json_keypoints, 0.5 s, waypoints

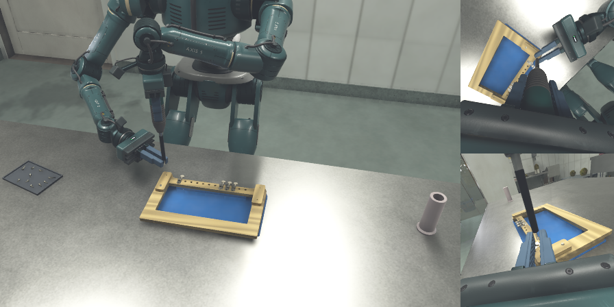R 475 -15 79, 35 93 -13, 94 -35 1, 9. L 479 -6 244, -1 1 -100, -92 -40 1, 36. Base. Camera 1361 393 832, -77 -18 -61, -23 97 0
{"right": {"points": [433.0, -126.1, 94.1, 460.8, -9.5, 78.7, 488.4, -19.7, 78.9]}, "left": {"points": [480.5, -6.8, 364.3, 453.9, -17.3, 244.5, 504.9, 5.1, 244.2]}, "base": [0.0, 0.0, 0.000]}

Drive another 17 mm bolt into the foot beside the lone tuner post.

{"right": {"points": [427.3, -138.3, 93.1, 438.7, -15.5, 77.8, 499.2, -38.0, 78.3]}, "left": {"points": [479.9, -6.9, 368.2, 469.4, -10.4, 248.3, 488.4, -2.1, 248.2]}, "base": [0.0, 0.1, 0.000]}
